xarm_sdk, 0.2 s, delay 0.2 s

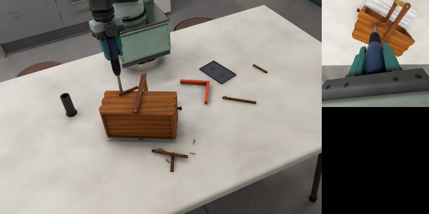R 372 -196 335, 14 0 -99, -16 99 -3, 35. Camera 1240 -337 920, -67 22 -70, 39 92 -8
arm.set_servo_cartesian([371.8, -195.5, 335.2, -178.5, 7.9, -170.4])
arm.set_gripper_position(313)

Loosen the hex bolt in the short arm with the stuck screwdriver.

arm.set_servo_cartesian([372.4, -194.9, 335.2, -178.2, 7.7, -170.4])
arm.set_gripper_position(0)
